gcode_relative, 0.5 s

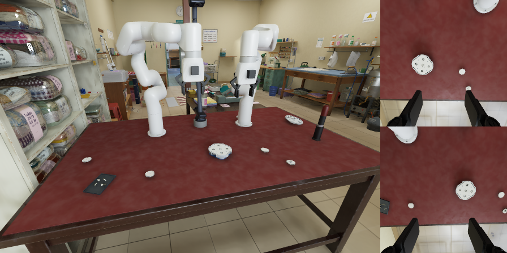R 370 -139 346, 0 0 -100, 4 100 0, 82. L 374 127 320, 0 0 -100, -2 100 0, 72. Camera 1170 -324 527, -89 19 -41, 21 98 -2

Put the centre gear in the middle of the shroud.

T1 G91 G1 X31.4 Y-51.8 Z-58.7 A-0.3 B0.2 C-33.0 S54.0
T2 G91 G1 X45.3 Y38.8 Z-52.4 A0.1 B0.1 C15.0 S54.0
